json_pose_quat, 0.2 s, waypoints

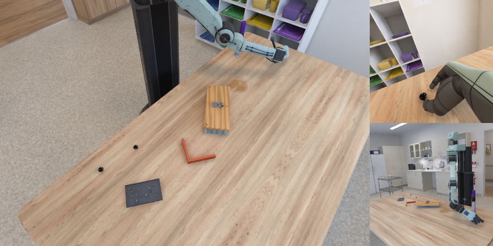R 255 670 26, -76 16 -63, 20 98 1, 21, tips 19 28 149, 20 83 150, 8 52 89, -13 49 80. Base. Camera 1158 -508 945, -55 30 -78, 48 88 0
{"arm": {"position": [0.255, 0.670, 0.026], "rotation": [0.425, -0.089, -0.900, -0.050], "gripper": 0.021, "thumb": [0.019, 0.028, 0.149], "index": [0.020, 0.083, 0.150], "middle": [0.008, 0.052, 0.089], "ring": [-0.013, 0.049, 0.080]}, "base": [0.000, 0.000, 0.000]}

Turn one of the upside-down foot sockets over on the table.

{"arm": {"position": [0.243, 0.670, 0.021], "rotation": [0.426, -0.078, -0.900, -0.044], "index": [0.020, 0.084, 0.150]}}
